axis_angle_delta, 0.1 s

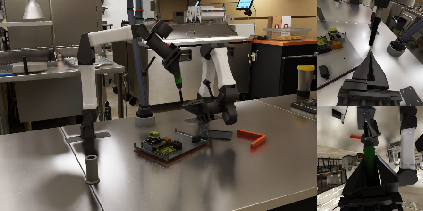R 213 74 1033, 28 69 -67, -93 38 0, 30. L 222 110 891, -28 -93 -25, -96 29 0, 1. Camera 1538 -589 1307, -89 38 -26, 40 92 -2

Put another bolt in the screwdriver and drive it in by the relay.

right position: -0.3 0.1 -0.6; rotation: -0.70 0.14 0.70 0.5; gripper: 2.0
left position: 0.0 0.0 0.0; gripper: 0.0
